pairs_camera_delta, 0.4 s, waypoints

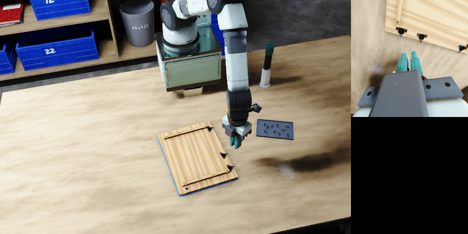R 221 97 1384, 7 70 71, -69 -49 54, 11. Camera 1173, -6 -70 -71

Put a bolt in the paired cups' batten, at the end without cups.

position x=+120 y=-84 z=+41 rotation rx=-1.8 ry=-18.1 rz=-18.3
